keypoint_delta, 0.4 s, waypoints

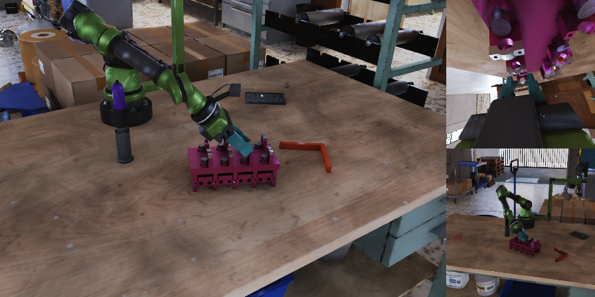R 65 514 922, 70 71 10, -14 0 99, 30. Camera 631, 1 49 87, 100 -2 0

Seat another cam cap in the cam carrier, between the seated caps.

R501508501499502503500502494
